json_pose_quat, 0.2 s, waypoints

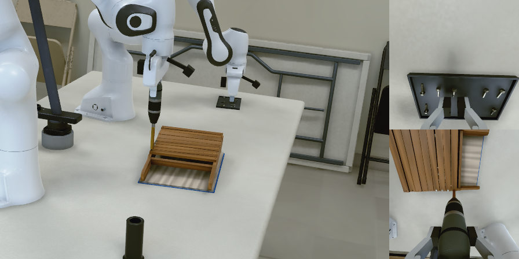R 335 -62 249, 0 0 -100, 11 -99 0, 37. L 428 720 23, 0 0 -100, 17 -99 0, 9. Camera 830 -1692 751, -21 92 -34, 97 25 8
{"right": {"position": [0.335, -0.062, 0.249], "rotation": [0.002, -0.998, -0.056, -0.002], "gripper": 0.037}, "left": {"position": [0.428, 0.720, 0.023], "rotation": [0.001, -0.997, -0.083, -0.002], "gripper": 0.009}}

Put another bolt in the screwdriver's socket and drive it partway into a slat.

{"right": {"position": [0.334, -0.062, 0.248], "rotation": [0.002, -0.998, -0.056, -0.001], "gripper": 0.001}, "left": {"position": [0.428, 0.720, 0.018], "rotation": [0.001, -0.998, -0.071, -0.001], "gripper": 0.010}}
